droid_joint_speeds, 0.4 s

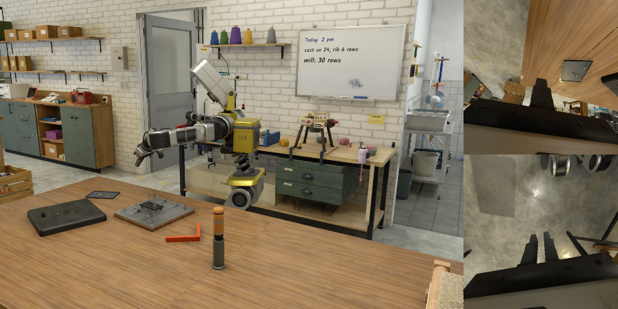R joints 57 63 -53 124 82 -104 48, 357 -259 143, 1 1 -100, -12 99 1, 14. L joints 88 64 -96 125 56 -61 61, 472 212 151, 57 -14 -81, 17 98 -5, 0. Torso joints 362. Base. Camera -546 1893 666, 28 -93 -24, -96 -28 0

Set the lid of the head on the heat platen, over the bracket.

[0.07, -0.20, -0.05, -0.10, -0.06, -0.08, -0.04, 0.87, -0.02, 0.19, 0.01, 0.12, -0.05, -0.02, 0.05, 1.00, 0.000, 0.142, 0.001, 0.006]
